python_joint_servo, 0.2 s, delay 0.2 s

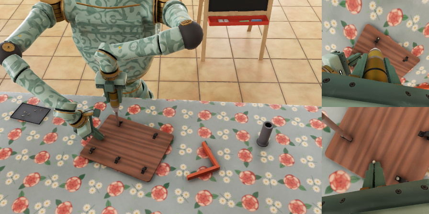R joints 97 20 -118 85 130 -51 132, 485 -15 25, -15 44 -88, 94 34 1, 2. L joints 116 21 -107 115 123 -88 117, 409 47 167, 1 0 -100, 0 100 0, 37. Torso joints 262. Base. Camera 1279 308 1012, -70 -6 -71, -8 100 -1
right.servo_j([1.700, 0.351, -2.053, 1.483, 2.270, -0.888, 2.300])
right.gripper.move(0.002)
left.servo_j([2.024, 0.360, -1.866, 2.001, 2.151, -1.530, 2.037])
left.gripper.move(0.037)
torso.move(0.262)
base.move(0.000, 0.000, 0.000)

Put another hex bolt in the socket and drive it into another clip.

right.servo_j([1.693, 0.347, -2.055, 1.476, 2.267, -0.888, 2.297])
right.gripper.move(0.000)
left.servo_j([2.019, 0.361, -1.866, 1.998, 2.149, -1.528, 2.032])
left.gripper.move(0.027)
